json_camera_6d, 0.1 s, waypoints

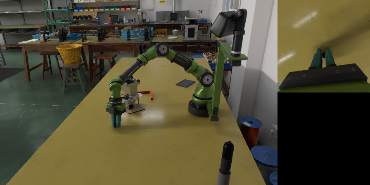R -122 174 1208, 0 95 30, 90 13 -41, 16. Camera 648, -4 -92 -39
{"arm": {"position": [-0.122, 0.174, 1.208], "rotation": [0.433, -0.269, 0.860, 0.902, 0.132, -0.412], "gripper": 0.016}}

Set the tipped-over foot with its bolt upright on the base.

{"arm": {"position": [-0.123, 0.157, 1.210], "rotation": [0.431, -0.267, 0.862, 0.902, 0.132, -0.411], "gripper": 0.000}}
